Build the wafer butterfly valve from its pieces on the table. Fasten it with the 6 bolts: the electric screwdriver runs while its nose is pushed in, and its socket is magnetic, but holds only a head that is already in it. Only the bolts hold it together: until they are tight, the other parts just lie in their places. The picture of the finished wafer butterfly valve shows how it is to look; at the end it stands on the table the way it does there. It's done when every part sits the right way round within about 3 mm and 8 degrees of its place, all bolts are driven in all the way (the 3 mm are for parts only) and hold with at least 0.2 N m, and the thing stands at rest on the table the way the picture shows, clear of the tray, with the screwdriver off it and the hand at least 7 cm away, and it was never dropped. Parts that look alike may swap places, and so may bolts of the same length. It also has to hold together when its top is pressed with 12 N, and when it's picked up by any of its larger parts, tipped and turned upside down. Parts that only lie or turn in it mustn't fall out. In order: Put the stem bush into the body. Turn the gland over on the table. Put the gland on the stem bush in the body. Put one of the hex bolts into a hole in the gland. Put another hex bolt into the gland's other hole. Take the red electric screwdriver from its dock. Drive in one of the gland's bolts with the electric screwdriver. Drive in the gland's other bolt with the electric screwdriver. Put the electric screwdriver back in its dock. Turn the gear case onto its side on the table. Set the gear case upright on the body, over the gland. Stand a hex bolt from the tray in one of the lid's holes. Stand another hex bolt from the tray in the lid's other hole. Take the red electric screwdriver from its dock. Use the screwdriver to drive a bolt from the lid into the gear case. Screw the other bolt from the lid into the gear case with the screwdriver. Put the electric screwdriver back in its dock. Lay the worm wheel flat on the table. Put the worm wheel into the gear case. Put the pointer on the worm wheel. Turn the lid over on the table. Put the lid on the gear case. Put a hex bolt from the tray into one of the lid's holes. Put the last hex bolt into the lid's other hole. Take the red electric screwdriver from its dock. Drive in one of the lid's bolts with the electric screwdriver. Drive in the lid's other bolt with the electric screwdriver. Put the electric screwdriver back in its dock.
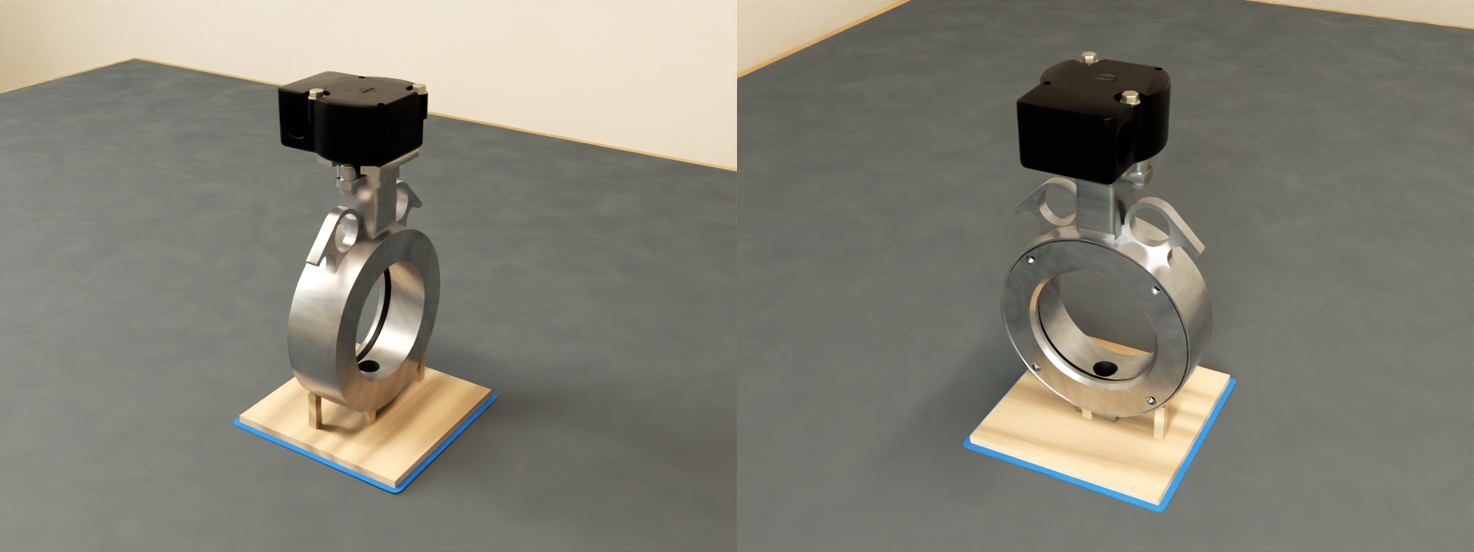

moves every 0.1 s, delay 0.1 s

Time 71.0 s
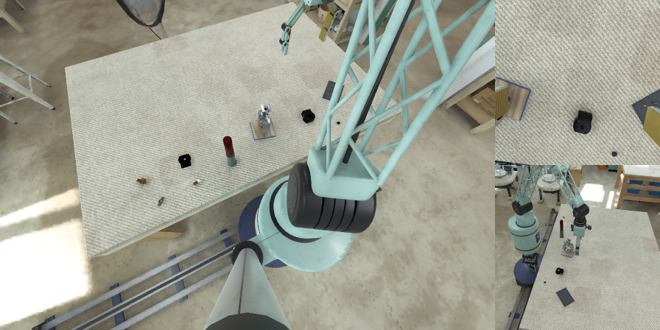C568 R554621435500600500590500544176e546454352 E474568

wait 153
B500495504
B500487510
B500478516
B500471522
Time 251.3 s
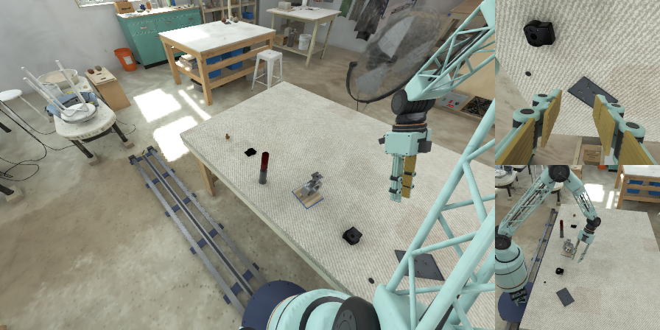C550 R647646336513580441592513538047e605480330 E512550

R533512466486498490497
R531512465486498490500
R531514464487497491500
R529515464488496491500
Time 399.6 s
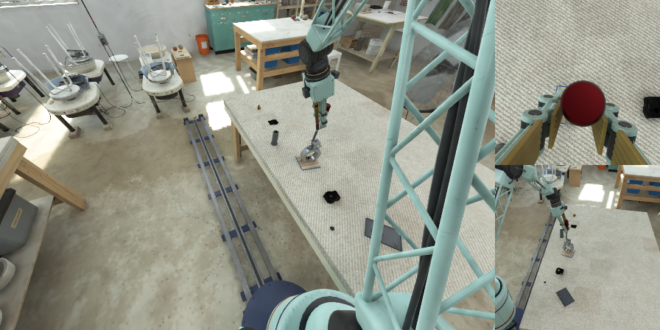C550 R586627428537593506515500401034e553471334 E512550

hold
hold
R500501500
R500501501
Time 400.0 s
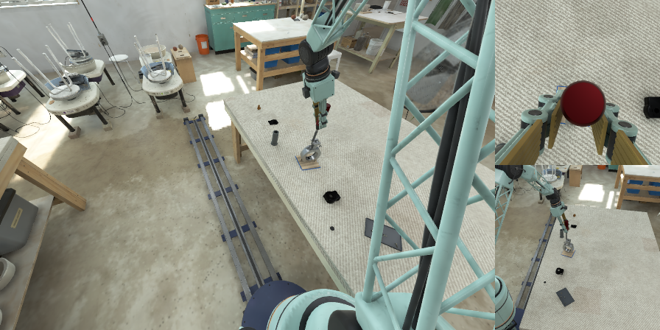C550 R586627428537593506515501401034e553471334 E512550

hold
R500501501
hold
hold
hold
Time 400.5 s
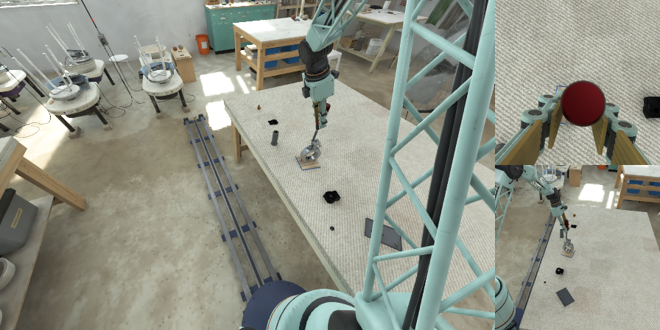C550 R586627428537593506515500401034e553472334 E512550

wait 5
R500503501
R500504501
hold
R501503500
R501504499
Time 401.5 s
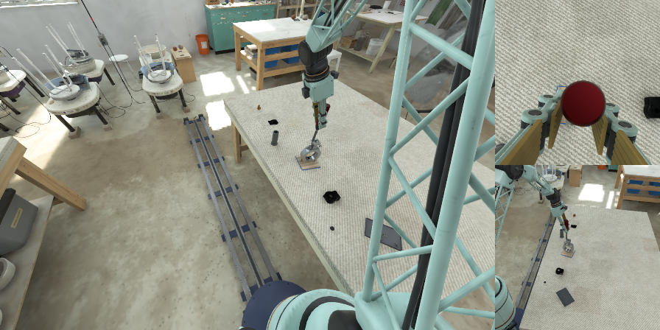C550 R586628429537593506515500401034e553472335 E512550

R500504499
hold
R500504500
R500504500
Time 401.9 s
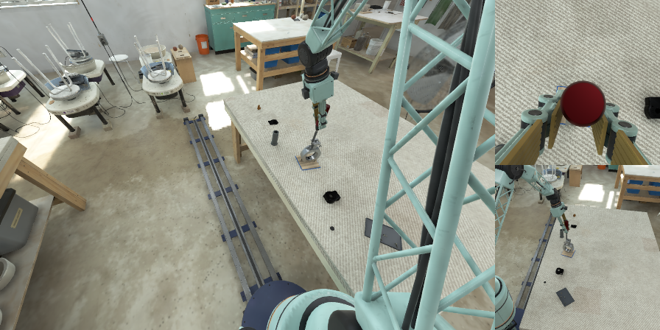C550 R586629428537593506515500401034e553472335 E512550

R500504500
R500504500
R500505500
hold
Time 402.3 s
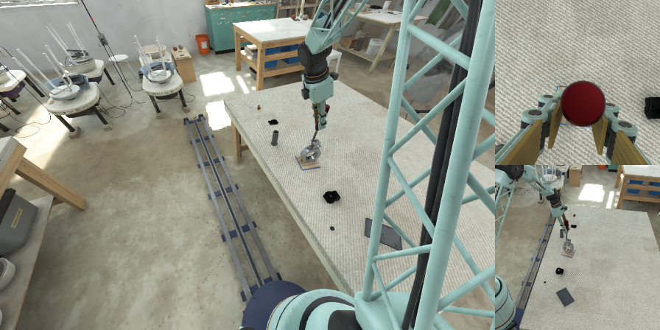C550 R586629429538592507515501401034e553472335 E512550

R501505500
R500505499
hold
R500505499
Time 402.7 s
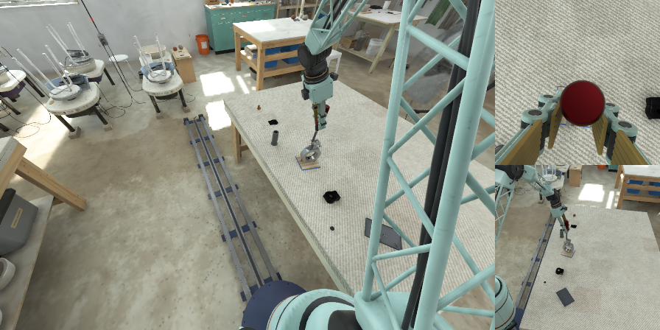C550 R586630429537593506515500401034e553473336 E512550

R500505499
R500506500
hold
hold
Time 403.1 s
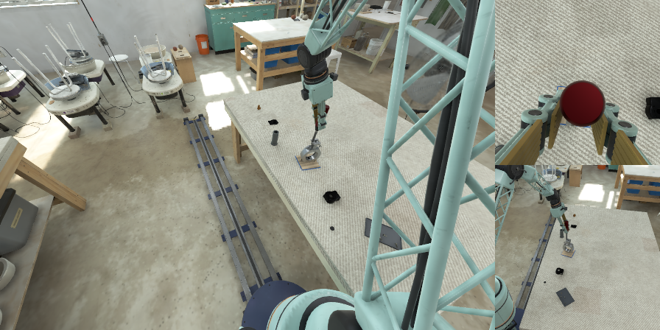C550 R586630429538592506515501401034e553473336 E512550

hold
hold
R500505499
R500505499
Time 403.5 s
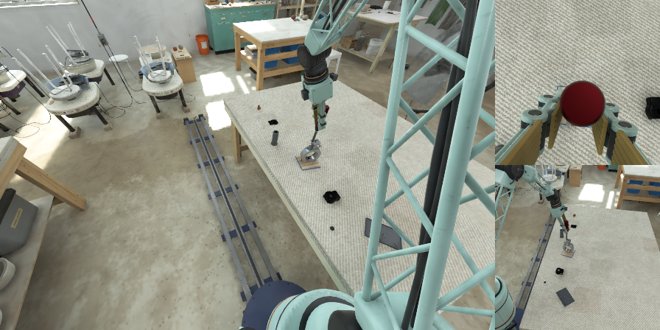C550 R586630429538592506515500401034e553473336 E512550

hold
hold
R500506499
hold
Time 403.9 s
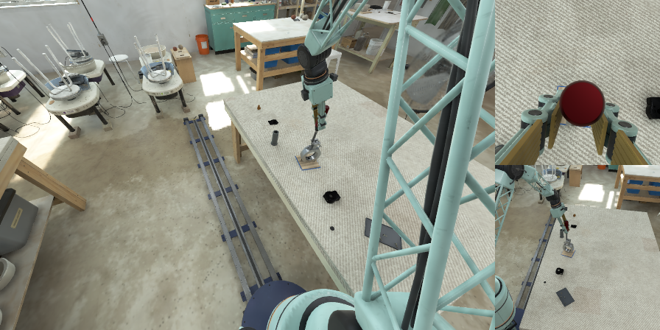C550 R586630429538592506515501401034e553473336 E512550

hold
R500505499
hold
hold
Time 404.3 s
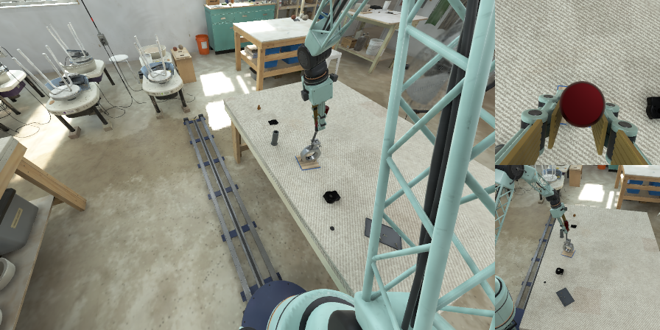C550 R586630429537593507515501401034e553473336 E512550

hold
R501505499
hold
hold
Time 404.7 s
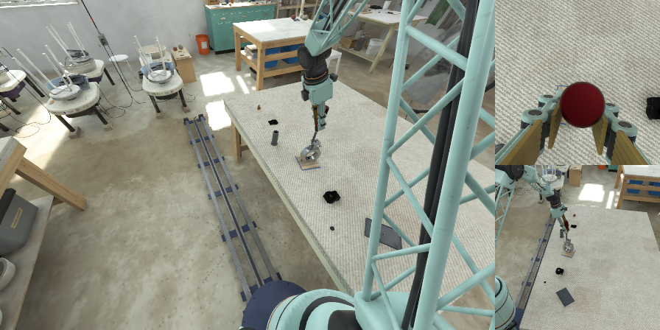C550 R586631429537593507516501401034e553473336 E512550

hold
hold
hold
hold
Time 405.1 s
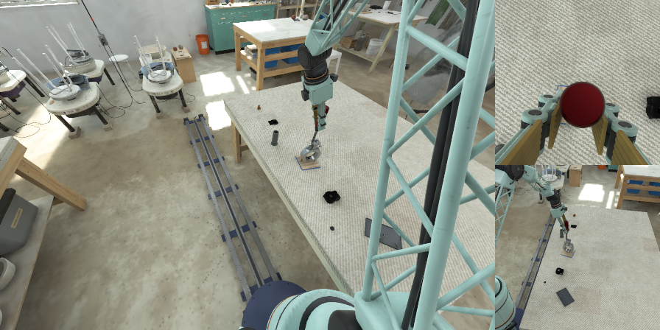C550 R586631429537593506515501401034e553473336 E512550

hold
hold
hold
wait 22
R500501499
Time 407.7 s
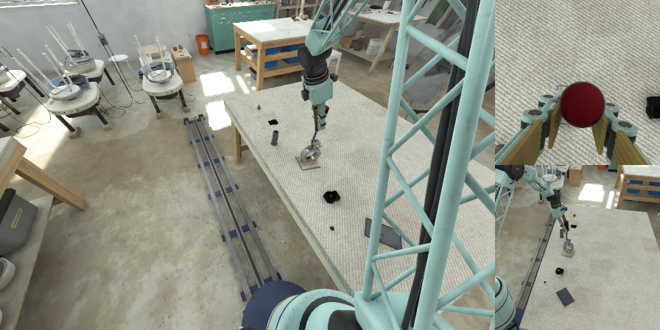C550 R586631429537593506515501401034e553473336 E512550

R500495499
R500489499
R501486500
R498484502
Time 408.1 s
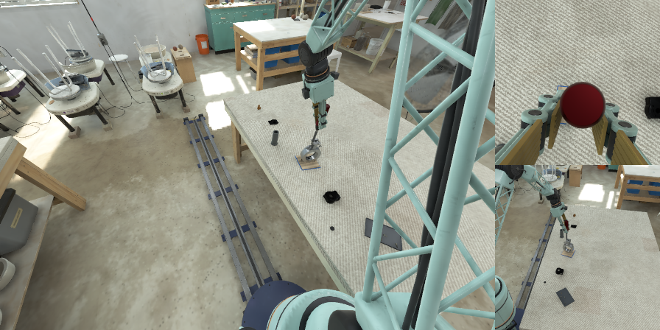C550 R586628428537593506515500401034e553472334 E512550

R494488505
R487495513500498500500
R478502521500495500500
R471507529500491499500
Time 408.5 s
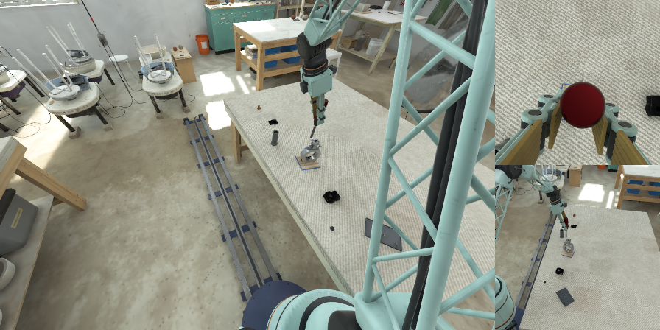C550 R582624432536593507517500402034e552471334 E512550

R466509533500487499500
R464511535501485500500
R463512535502485501500
R464512535502485501500
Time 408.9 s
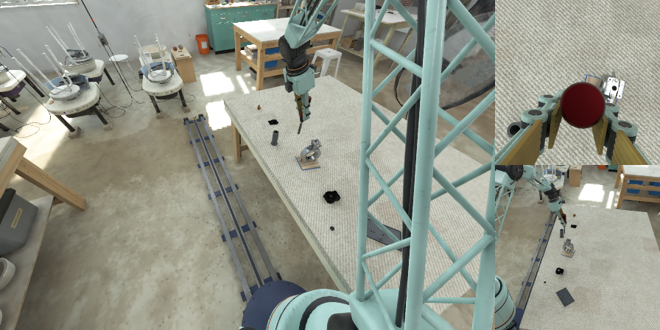C550 R567629447536593511535498406034e544478342 E512550

R464512535502484501500
R466512534502485501500
R467512532502485501500
R472512529502488501500
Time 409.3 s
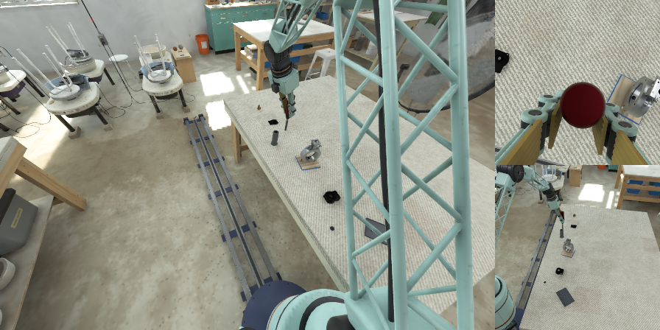C550 R551634461532593519555498416034e537486349 E512550

R478513523502493501500
R485516515
R493519508502498501500
R498528503
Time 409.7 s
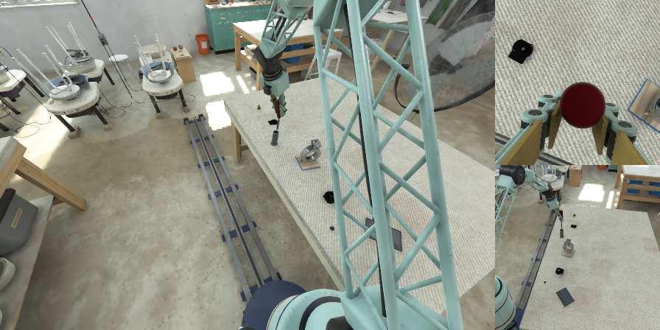C550 R543641470530593522562499422034e533494356 E512550

R500539501
R500545501
R500543499
R500534498
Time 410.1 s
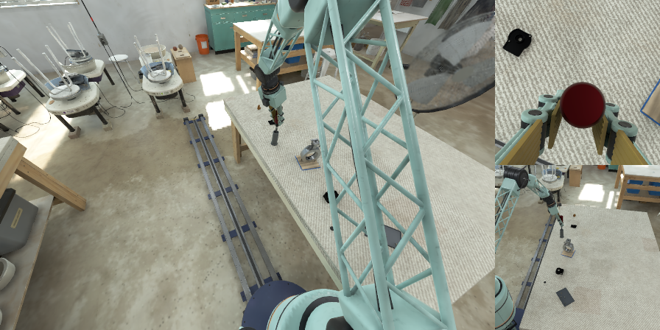C550 R542659471529593523563500422034e531502362 E512550

R500526499
R500517499
R500512500
R500505499
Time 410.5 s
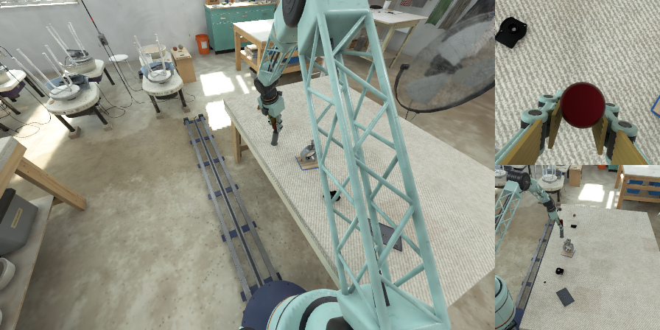C550 R542670471529593523563500422034e531509367 E512550

hold
hold
hold
hold
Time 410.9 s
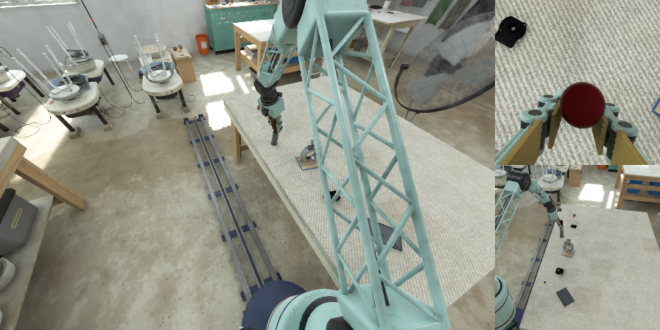C550 R542670471529593524563500422034e531509367 E512550

hold
hold
R500502500500500500521
hold
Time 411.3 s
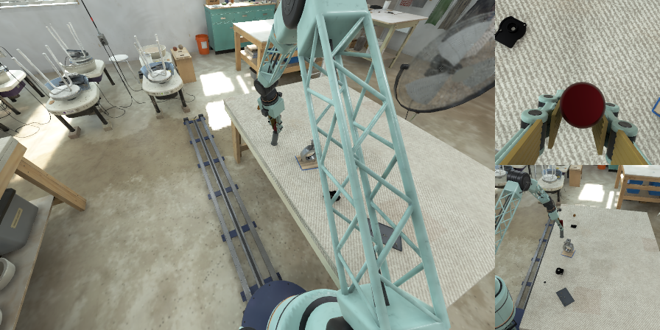C550 R542670471529593524563500422034e530509368 E512550

hold
hold
hold
hold
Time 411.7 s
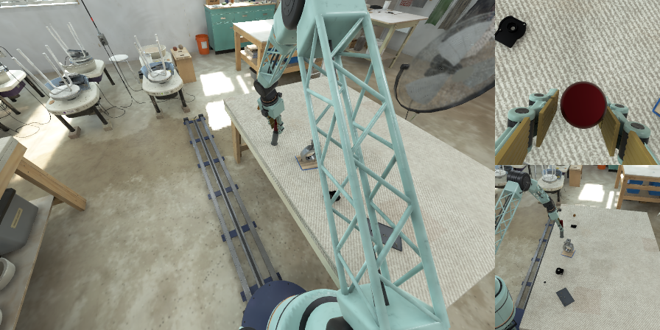C550 R542671471529593524563500422056e530510368 E512550

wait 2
R499498499
R495494496
R491489493
R487483490
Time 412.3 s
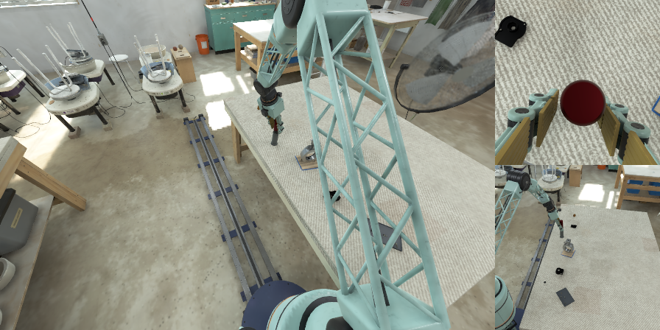C550 R541670470529593524563500422056e530509367 E512550

R485481488
R485482488
R489486491
R493492494
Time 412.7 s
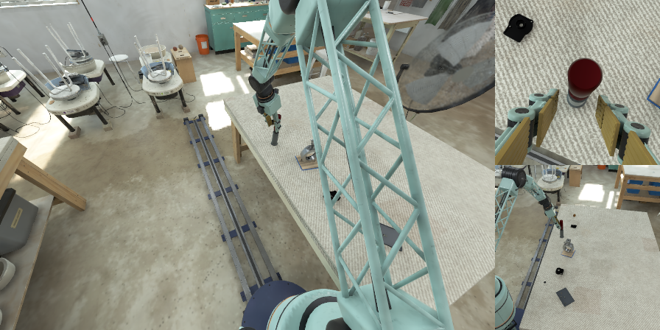C550 R535662466529592525563501422056e527502361 E512550

R495495497
hold
R499499500
hold
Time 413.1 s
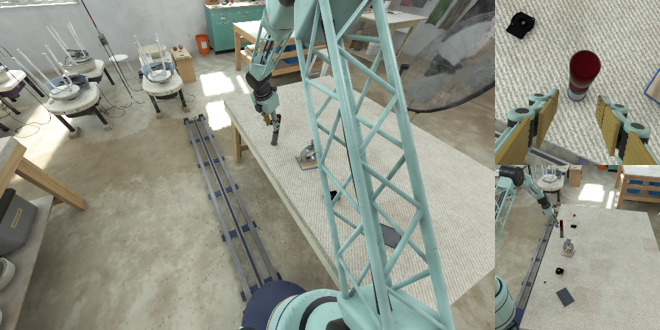C550 R533659464529592524563501422056e525500360 E512550

hold
hold
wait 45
R501496497
R501491491
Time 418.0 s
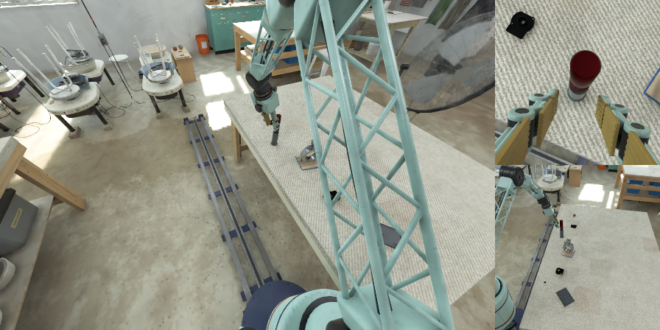C550 R533659464529593524563500422056e525500360 E512550

R502489480
R502492469
R502495465
R501497466
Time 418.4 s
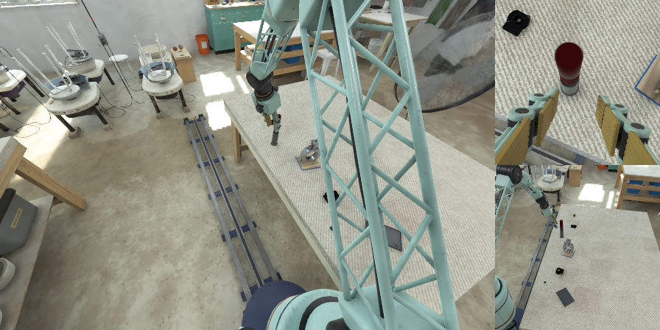C550 R534656456529592525563501422056e526493354 E512550

R502499474498501500500
R502500484
R502500492
R501501497
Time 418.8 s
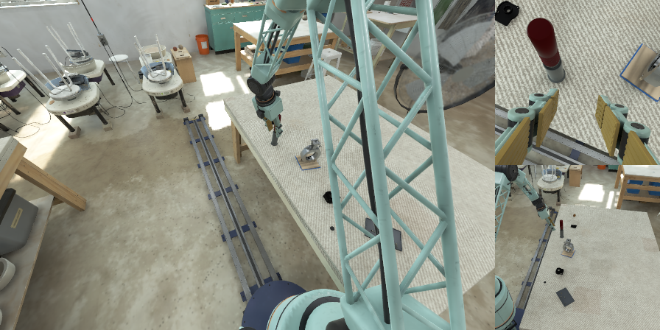C550 R534655444529592525563501422056e526487348 E512550

hold
hold
hold
hold
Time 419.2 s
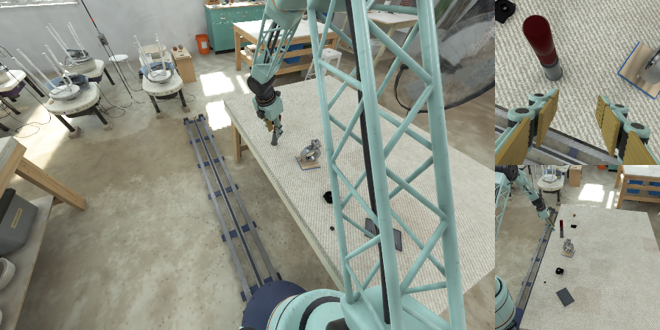C550 R534655443529593524563500422056e526487348 E512550

hold
R500502500
R500507500e500507500
R500514500e500514499
R500520500e500520499
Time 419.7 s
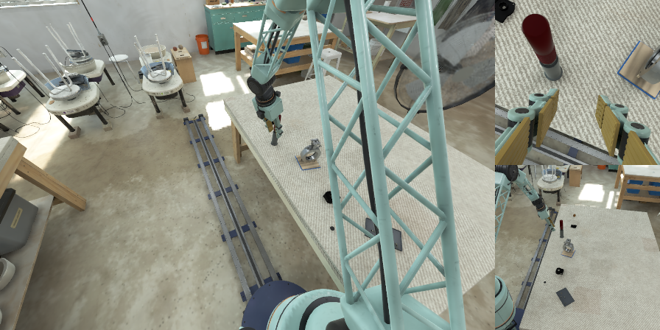C550 R534655444529593523563500422056e526487349 E512550

R500523500e500524499
R500528500e500528499
R500532500e500532499
R500533500e501535497
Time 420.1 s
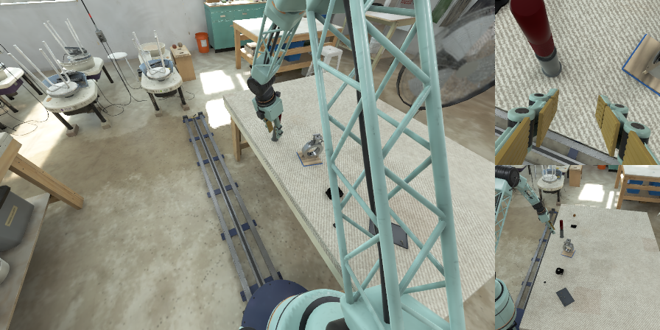C550 R534656443529593523563500422056e526488349 E512550

R500532500e501537494
R500531500e502538492
R500530500e502538490
R500526500e503536488
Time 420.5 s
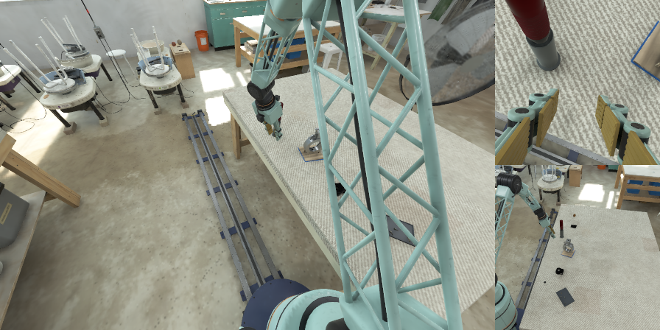C550 R534661443529593523563500422056e526490352 E512550

R500520500e503531486
R500514500e503525486
R500508500e503518487
Re503511489
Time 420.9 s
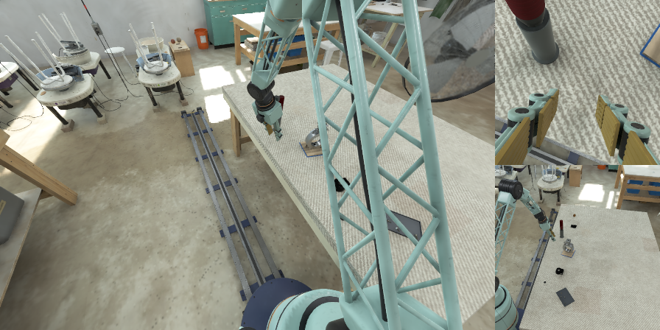C550 R534660443529593524563500422056e526490351 E512550

hold
R500499500
hold
hold
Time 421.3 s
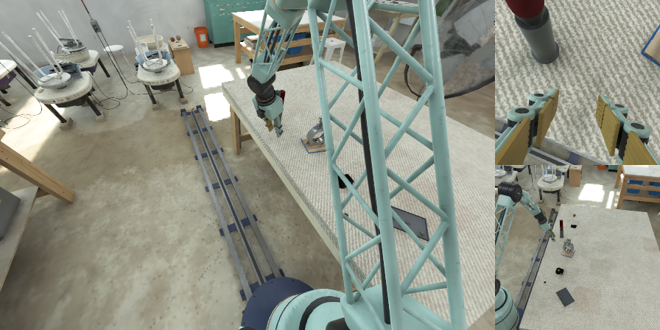C550 R534654444529593524563500422056e526487348 E512550

hold
hold
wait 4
R502499498
R506495494
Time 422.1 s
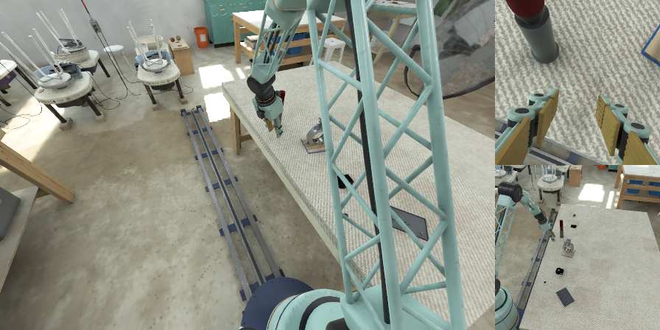C550 R535655443529593523563500422056e526487349 E512550

R512492487500500500503
R519493477500502500500
R526494469500504499508
R530495464500505499500
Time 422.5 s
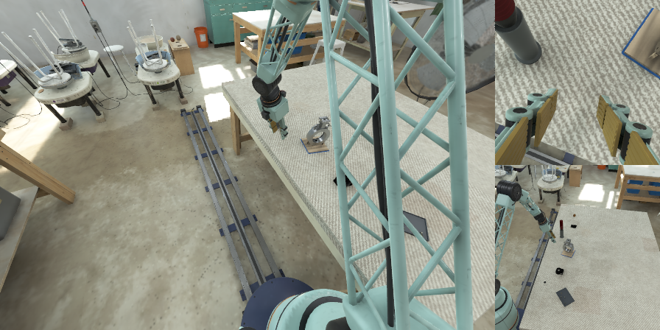C550 R541652436530593523561500421064e529482345 E512550

R532495462500506499507
R533497461500507498500
R532498462499507498507
R532497462498507498500
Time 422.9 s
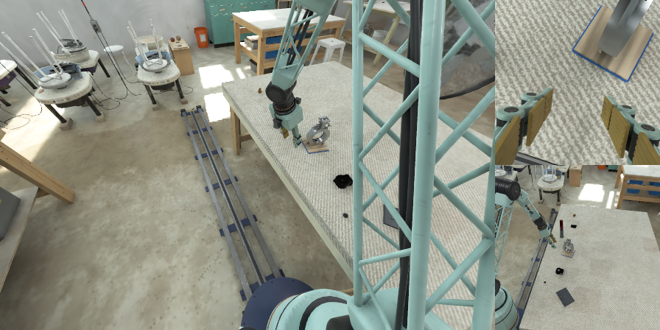C550 R555650419533592523554501416078e536475337 E512550

R532496462498507499507
R532495463499507499500
R534495463499507499507
R534496462498507499500
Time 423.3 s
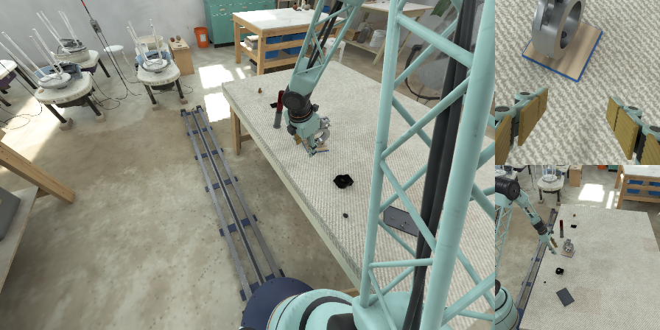C550 R569648403535592520546502411091e543468330 E512550

R534497463498507500507
R532498464498507500500
R531497464498507500507
R531497464498507500500
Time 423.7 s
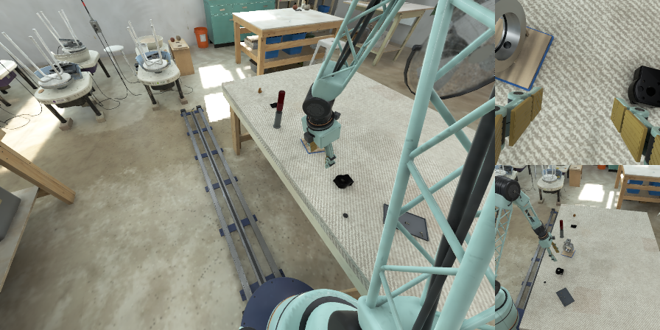C550 R583647387535592516538502408105e551463323 E512550

R531496464498506501504
R531497466498505501500
R529498469498504500500
R523501475498503500500
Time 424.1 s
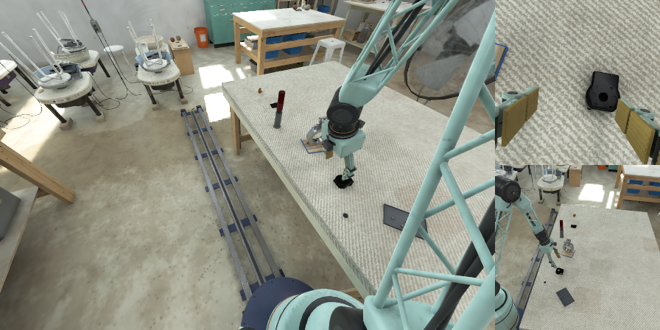C550 R596645371534593513531502405110e561459315 E512550

R517503482
R511506489
R505506496
R502504499
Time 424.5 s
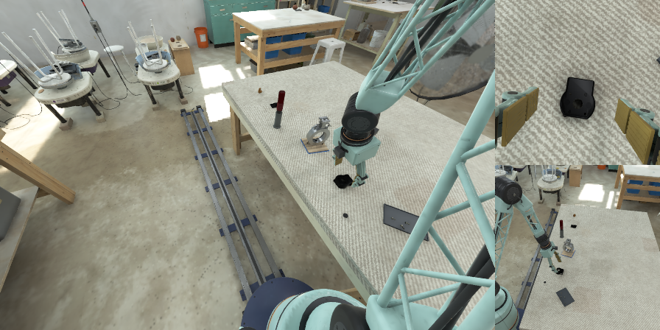C550 R603646364534593512530501404110e566458312 E512550

hold
hold
hold
hold
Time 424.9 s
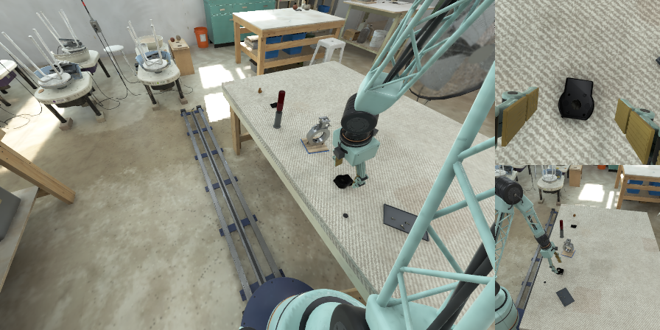C550 R603647364534593511529500404110e566458313 E512550

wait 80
R501503500500500500485
R502511501500501500500
R504517501500501500471
R504519501
